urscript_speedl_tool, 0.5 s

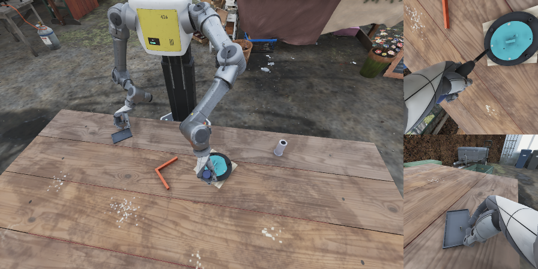R -502 847 740, 4 85 -52, -100 3 -4, 3, tips 17 37 122, 19 65 124, 7 47 80, -11 44 71. L 62 701 332, 76 53 -37, 62 -76 19, 0, tips 25 -81 122, 25 -82 99, 6 -51 83, -12 -38 77. Base. Camera 870, -2 78 63, 100 2 0

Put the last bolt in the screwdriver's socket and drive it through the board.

speedl(in_tool([0.022, -0.004, 0.026, -0.04, 0.01, 0.08]), a=5) # right
rq_move(241) # right
set_thumb([0.000, -0.004, 0.000]) # right
set_index([0.000, 0.004, 0.000]) # right
set_middle([0.000, 0.000, 0.000]) # right
set_ring([0.000, 0.000, 0.000]) # right
speedl(in_tool([0.000, 0.000, 0.000, 0.00, 0.00, 0.00]), a=5) # left
rq_move(255) # left
set_thumb([0.000, 0.000, 0.000]) # left
set_index([0.000, 0.000, 0.000]) # left
set_middle([0.000, 0.000, 0.000]) # left
set_ring([0.000, 0.000, 0.000]) # left
set_base([0.000, 0.000, 0.000])
